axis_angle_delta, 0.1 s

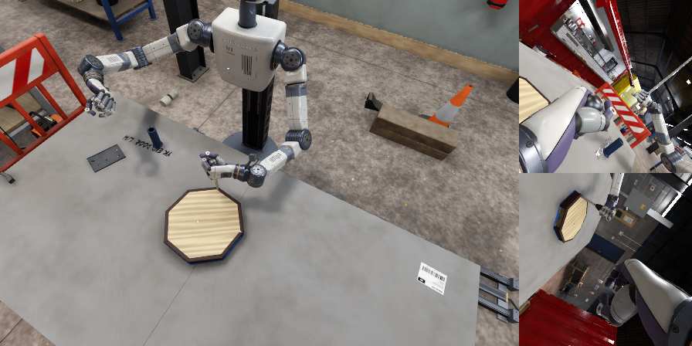R 653 -333 329, 97 17 -19, -18 98 0, 6, tips 17 32 106, 18 62 108, 6 43 74, -10 40 66, -21 39 60. L 580 51 223, -38 -92 5, -92 37 -15, 0, tips 37 -65 102, 19 -35 72, 6 -33 72, -9 -29 68, -21 -28 67. Base. Camera 1071 446 1048, -51 -17 -84, -38 92 5

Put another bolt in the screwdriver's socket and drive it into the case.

right position: 0.1 -0.1 -0.5; rotation: 0.50 0.74 -0.45 1.7; gripper: 0.6; thumb: 0.0 0.0 0.0; index: 0.0 0.0 0.0; middle: 0.0 0.1 0.0; ring: 0.0 0.1 -0.1; little: 0.0 0.0 -0.1
left position: 0.1 0.1 0.1; rotation: -0.17 0.97 -0.14 0.3; thumb: -0.3 -0.6 -0.4; index: 0.1 -0.8 -1.8; middle: 0.0 -1.1 -1.7; ring: -0.2 -1.3 -1.4; little: -0.1 -1.3 -2.2
base: 0.0 0.0 0.0
